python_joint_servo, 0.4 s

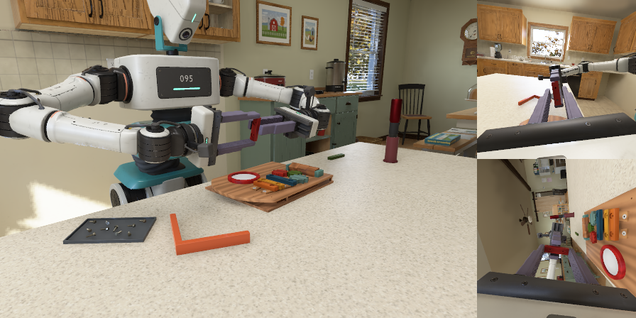R joints 74 52 -89 95 0 46 0, 478 -25 169, 1 100 0, -26 1 -97, 62. L joints 72 47 -85 93 -5 46 -86, 480 -2 172, -2 -100 0, -97 2 25, 30. Torso joints 218. Base. Camera 1026 -543 283, -73 63 -25, 66 75 -2
right.servo_j([1.293, 0.907, -1.552, 1.660, -0.005, 0.806, 0.001])
right.gripper.move(0.062)
left.servo_j([1.257, 0.829, -1.482, 1.628, -0.084, 0.795, -1.502])
left.gripper.move(0.030)
torso.move(0.218)
base.move(0.000, 0.000, 0.000)

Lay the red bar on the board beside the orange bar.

right.servo_j([1.317, 0.935, -1.561, 1.653, -0.044, 0.837, 0.003])
right.gripper.move(0.057)
left.servo_j([1.245, 0.877, -1.472, 1.615, -0.088, 0.855, -1.504])
